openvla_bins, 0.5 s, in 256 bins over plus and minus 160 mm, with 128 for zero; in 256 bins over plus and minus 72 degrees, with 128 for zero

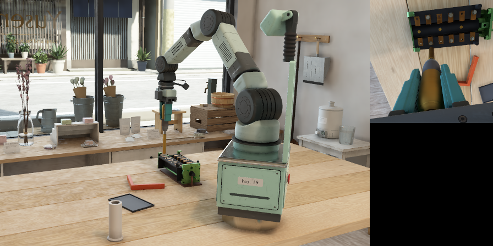R -81 -24 2001, -3 98 19, 52 18 -84, 30. Camera 623, 3 -98 -20

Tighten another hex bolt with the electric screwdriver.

137 133 132 127 155 133 54
